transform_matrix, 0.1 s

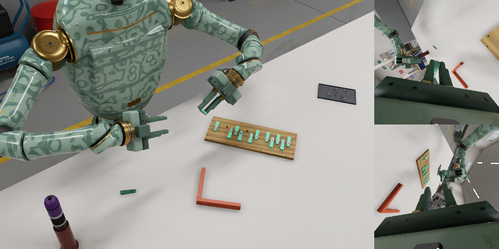R 466 -73 945, 0 95 -32, -53 27 81, 30. L 458 93 918, -2 -86 -51, 56 41 -72, 13. Base. Camera 1151 -513 1704, -58 45 -68, 61 79 1
right matrix: -0.850 -0.527 -0.001 0.466 -0.169 0.271 0.948 -0.073 -0.500 0.805 -0.319 0.945; gripper: 0.030
left matrix: -0.826 0.563 -0.025 0.458 0.303 0.406 -0.862 0.093 -0.475 -0.720 -0.506 0.918; gripper: 0.013
base: 0.000 0.000 0.000

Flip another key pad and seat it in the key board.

right matrix: -0.788 -0.615 -0.009 0.471 -0.349 0.435 0.830 -0.100 -0.507 0.657 -0.558 0.923
left matrix: -0.770 0.638 -0.024 0.474 0.473 0.544 -0.693 0.133 -0.429 -0.545 -0.721 0.896; gripper: 0.009
